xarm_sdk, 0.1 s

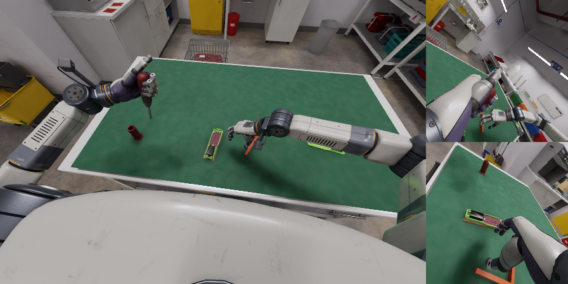R 454 -56 98, -4 3 -100, 47 88 0, 63, tips 15 8 124, 24 86 126, 6 87 125, -10 40 65, -21 39 59. L 446 224 370, -16 -99 0, -99 16 0, 0, tips 65 -96 79, 21 -37 78, 5 -32 71, -11 -28 63, -28 -41 74. Base. Head 9 60. Camera 116 10 657, 49 7 -87, 15 -99 0
right.set_servo_cartesian([454.5, -56.0, 97.9, 179.7, -2.8, 151.8])
right.set_gripper_position(562)
right.move_thumb(15.0, 8.3, 124.3)
right.move_index(23.8, 86.3, 125.8)
right.move_middle(5.9, 87.3, 125.1)
right.move_ring(-9.6, 39.8, 65.5)
right.move_little(-21.0, 39.1, 59.3)
left.set_servo_cartesian([445.7, 223.6, 369.8, -98.4, -89.8, 179.2])
left.set_gripper_position(0)
left.move_thumb(65.3, -95.9, 79.0)
left.move_index(21.3, -37.2, 77.8)
left.move_middle(5.0, -32.1, 70.8)
left.move_ring(-10.9, -27.8, 62.8)
left.move_little(-27.9, -41.0, 73.9)
base.move(0.0, 0.0, 0.0)
head.move(8.6, 60.0)

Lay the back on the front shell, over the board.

right.set_servo_cartesian([465.7, -102.9, 92.9, 180.1, -2.5, 144.3])
right.set_gripper_position(580)
right.move_thumb(15.1, 6.6, 124.2)
right.move_index(23.7, 87.0, 125.2)
right.move_middle(5.9, 87.7, 125.1)
right.move_ring(-9.7, 39.7, 65.7)
right.move_little(-21.4, 39.2, 60.1)
left.set_servo_cartesian([445.5, 223.3, 370.0, -157.5, -89.6, 238.2])
left.move_thumb(64.2, -95.9, 79.9)
left.move_index(21.2, -38.0, 73.8)
left.move_middle(5.0, -33.3, 66.2)
left.move_ring(-11.1, -28.4, 60.8)
left.move_little(-27.9, -41.6, 71.9)
base.move(-0.1, -0.2, 0.0)
head.move(8.5, 60.0)
